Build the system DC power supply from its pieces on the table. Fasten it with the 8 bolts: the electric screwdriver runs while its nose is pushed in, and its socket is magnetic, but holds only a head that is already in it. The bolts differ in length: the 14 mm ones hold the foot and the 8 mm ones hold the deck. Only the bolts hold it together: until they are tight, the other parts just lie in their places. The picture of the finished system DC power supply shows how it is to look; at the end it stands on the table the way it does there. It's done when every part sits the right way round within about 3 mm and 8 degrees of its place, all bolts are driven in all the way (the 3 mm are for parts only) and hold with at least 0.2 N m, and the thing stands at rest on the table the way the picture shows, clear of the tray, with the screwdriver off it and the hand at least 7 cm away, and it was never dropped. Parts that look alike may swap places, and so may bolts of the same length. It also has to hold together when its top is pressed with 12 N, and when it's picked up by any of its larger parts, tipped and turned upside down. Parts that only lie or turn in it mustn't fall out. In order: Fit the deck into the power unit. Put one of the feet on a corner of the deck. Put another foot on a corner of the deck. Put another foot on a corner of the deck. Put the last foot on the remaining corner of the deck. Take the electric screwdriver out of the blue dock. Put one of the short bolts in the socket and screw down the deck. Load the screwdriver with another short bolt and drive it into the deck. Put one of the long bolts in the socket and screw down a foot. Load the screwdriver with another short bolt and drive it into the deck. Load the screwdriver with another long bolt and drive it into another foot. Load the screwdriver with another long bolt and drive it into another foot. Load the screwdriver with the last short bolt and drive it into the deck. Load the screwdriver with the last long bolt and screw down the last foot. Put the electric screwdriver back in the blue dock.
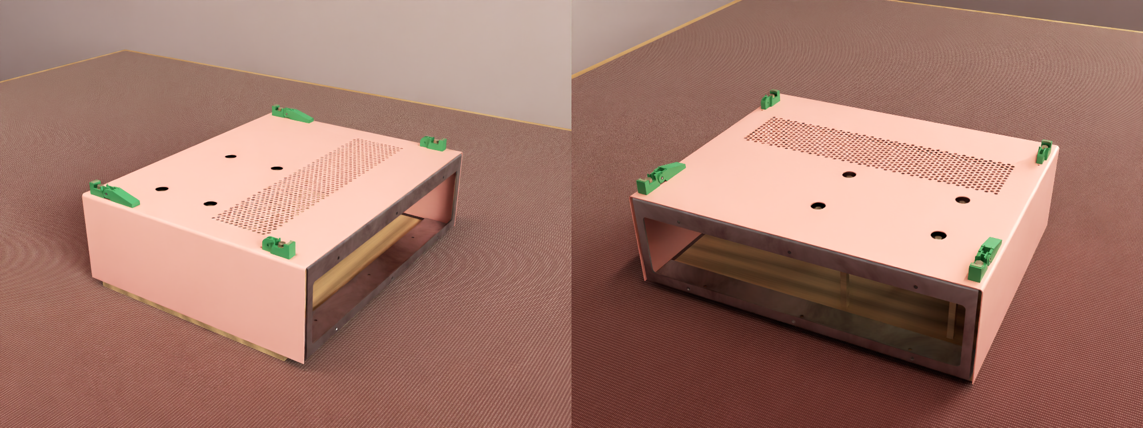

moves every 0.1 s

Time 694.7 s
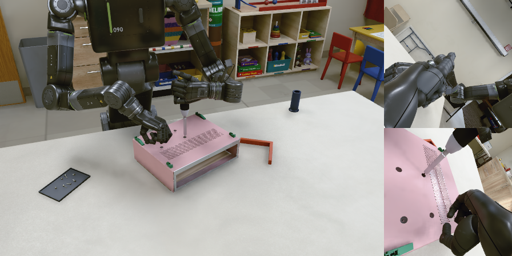C531 R469668495508599485600492498003t518534606i518560607m506544574r490540566l478539559e377643535 L481622526412493547546510588000t566405580i522455579m505462575r489464572l471451578e524644600

hold
L499500500
L499502499
L499504499
L499504500
L499502501
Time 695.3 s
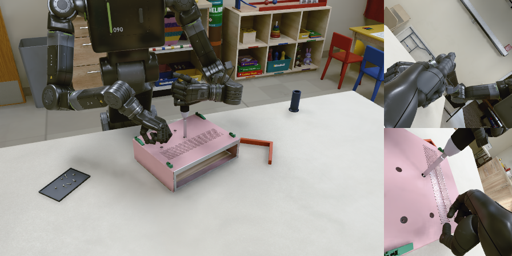C531 R469668495508599485600492498003t518534606i518560607m506544574r490540566l478539559e377643535 L481624525412493547546510588000t566405580i522455579m505462575r489464572l471451578e523644599

L499501501
L499499501
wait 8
L500499500
L499499501
hold
L498499501
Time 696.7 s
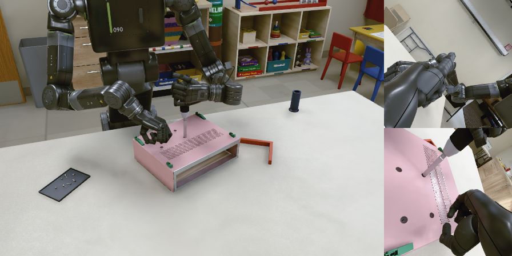C531 R469668495508599485600492498003t518534606i518560607m506544574r490540566l478539559e377643535 L481624526412493547546510588000t566405580i522455579m505462575r489464572l471451578e523644600

L497499499
L498499499
L500499499m501499496
L502499500
L502499502
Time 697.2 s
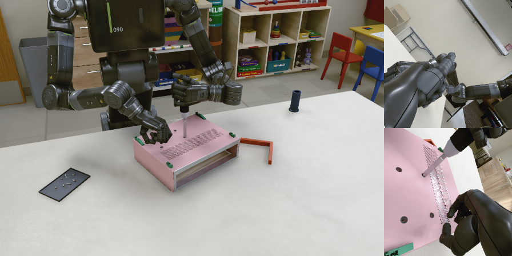C531 R469668495508599485600492498003t518534606i518560607m506544574r490540566l478539559e377643535 L481624525412493547546510588000t566405580i522455579m505462574r489464572l471451578e523644599

L500499503
L497499503
L496499500
L496499498
L499499497
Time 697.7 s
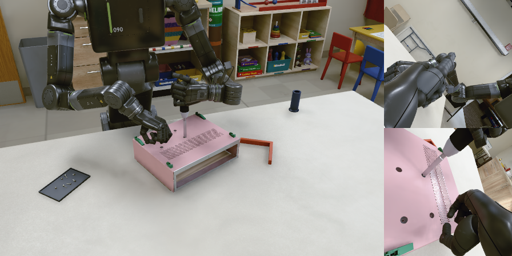C531 R469668495508599485600492498003t518534606i518560607m506544574r490540566l478539559e377643535 L480624525412493547546510588000t566405580i522455579m505462574r489464572l471451578e523644600

L501499498
L503499501
L502499503i500500497
L500499504
L497499503
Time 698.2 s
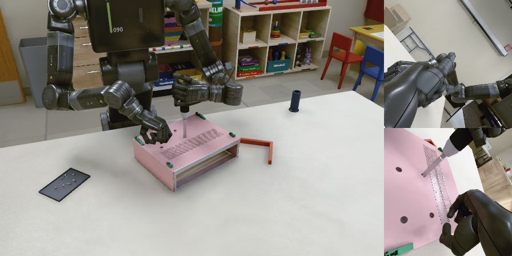C531 R469668495508599485600492498003t518534606i518560607m506544574r490540566l478539559e377643535 L481624526412493547546510588000t566406580i521456579m505462574r489464572l471451578e523644600

L497500501
L499499499m500499496
hold
L499498499
L499499500
hold
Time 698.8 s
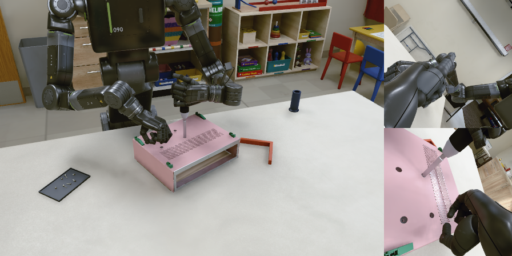C531 R469668495508599485600492498003t518534606i518560607m506544574r490540566l478539559e377643535 L481624525412493547546510588000t566405580i521456579m505462574r489465572l471451578e523644599

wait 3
L499499500
L499500500
hold
hold
L500500501
hold
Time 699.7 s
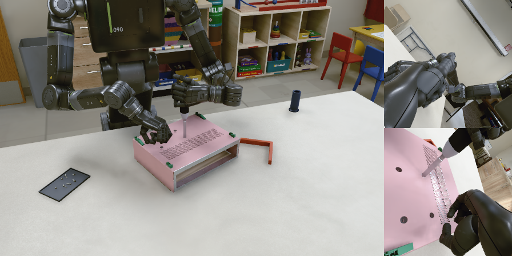C531 R469668495508599485600492498003t518534606i518560607m506544574r490540566l478539559e377643535 L481625525412493547546510588000t566405580i521456579m505462574r489465572l471451578e523644599

L499500502
L498500501
L497500499
L498499498
L501499498
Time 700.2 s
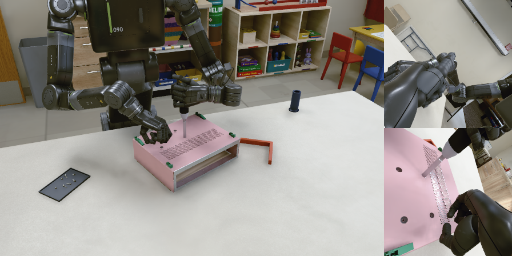C531 R469668495508599485600492498003t518534606i518560607m506544574r490540566l478539559e377643535 L480625525412493547546510588000t566405580i521456579m505462574r489465572l471451578e523644599

L502499500
L502499502
L500499503
L498499503
L497499501
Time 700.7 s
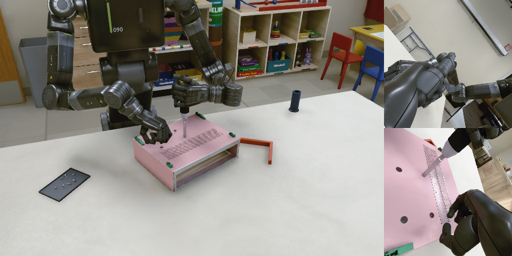C531 R469668495508599485600492498003t518534606i518560607m506544574r490540566l478539559e377643535 L481625526412493547546510588000t566406580i521456579m505462574r489465572l471451578e523644600

L496499498
L498499497
L501499497
L502499499
L500499502
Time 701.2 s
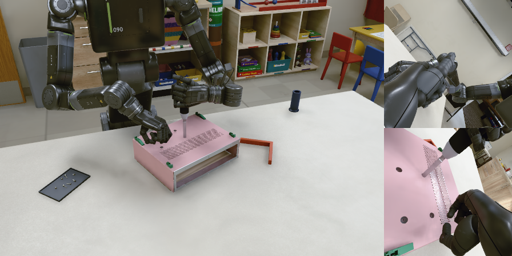C531 R469668495508599485600492498003t518534606i518560607m506544574r490540566l478539559e377643535 L481625525412493547546509588000t566405580i521456579m505462574r489465572l471451578e523644599

hold
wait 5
L499500501
L499502501
hold
L499502501
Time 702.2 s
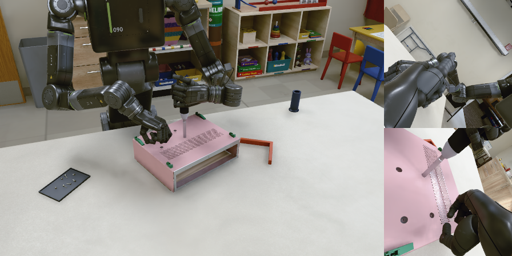C531 R469668495508599485600492498003t518534606i518560607m506544574r490540566l478539559e377643535 L481625525412493547546510588000t566406580i521456579m505462574r489465572l471451578e523644600

L499502501
L499503500
hold
L499502500
hold
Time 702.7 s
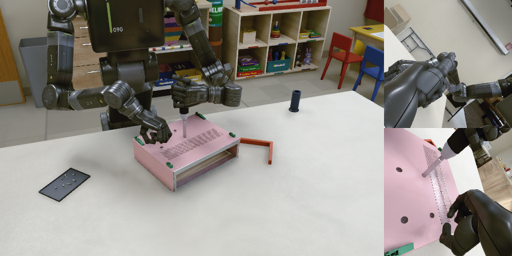C531 R469668495508599485600492498003t518534606i518560607m506544574r490540566l478539559e377643535 L480626526412494547546510588000t566406580i521456579m505462574r489465572l471451578e523644600

L499502500
L500503500
hold
hold
hold
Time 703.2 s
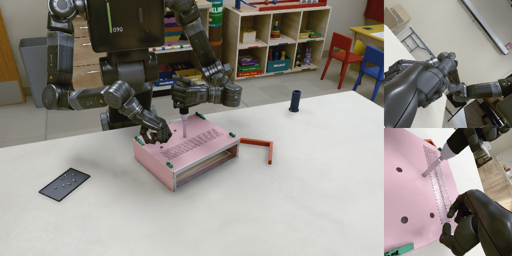C531 R469668495508599485600492498003t518534606i518560607m506544574r490540566l478539559e377643535 L480626526412494547546510588000t566406580i521456579m505462574r489465572l471451578e523644600

L499503500
hold
hold
L500502500
hold
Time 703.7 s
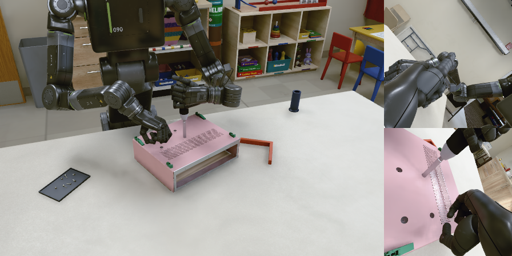C531 R469668495508599485600492498003t518534606i518560607m506544574r490540566l478539559e377643535 L480626526412494547546510588000t566406580i521456579m505462574r489465572l471451578e523644600

Le494503500
hold
L499503500
hold
hold
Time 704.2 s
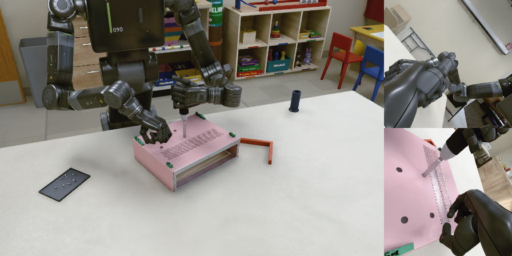C531 R469668495508599485600492498003t518534606i518560607m506544574r490540566l478539559e377643535 L480627526412494547546510588000t566406580i521456579m505462574r489465572l471451578e521645599

hold
L499503500
hold
hold
hold
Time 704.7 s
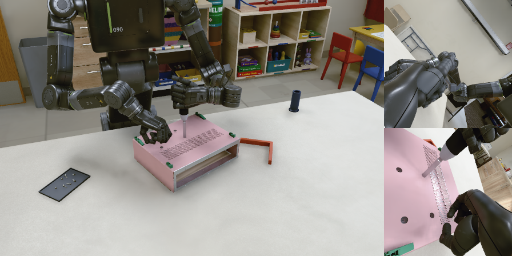C531 R469668495508599485600492498003t518534606i518560607m506544574r490540566l478539559e377643535 L480627526412494547546510588000t566406580i521456579m505462574r489465572l471451578e521645599

L500503500
hold
hold
hold
hold
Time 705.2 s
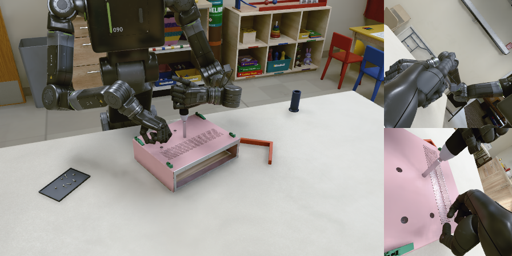C531 R469668495508599485600492498003t518534606i518560607m506544574r490540566l478539559e377643535 L480627525412494547546510588000t566406580i521456579m505462574r489465572l471451578e521645599

L500503501
hold
L499503501m500500495
hold
hold
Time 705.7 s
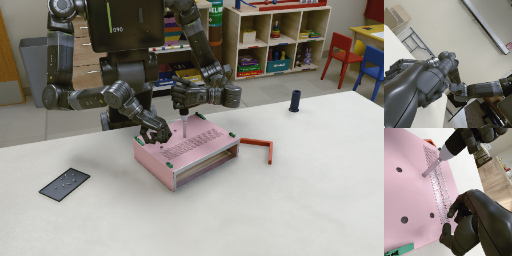C531 R469668495508599485600492498003t518534606i518560607m506544574r490540566l478539559e377643535 L480627526412495547546510588000t566406580i521455579m505462574r489465572l471451578e521645600

hold
hold
hold
hold
hold
hold
L500503500
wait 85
R497500499500499500500 L499502500
R487502497501496501500 L499497500
R474504493502493501500 L499492500
R461506490503490501500 L500485500
